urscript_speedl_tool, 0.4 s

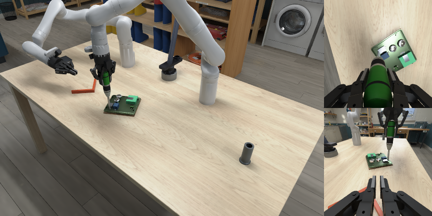R -505 692 1247, 87 24 -43, -44 0 -90, 8. L -279 633 1062, -1 100 0, 69 1 73, 39. Camera 831, 0 61 80, 100 0 0

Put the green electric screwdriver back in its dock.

speedl(in_tool([0.000, 0.000, 0.000, 0.00, 0.00, 0.00]), a=5) # right
rq_move(228) # right
speedl(in_tool([0.000, 0.000, -0.059, 0.00, 0.00, 0.00]), a=5) # left
rq_move(166) # left
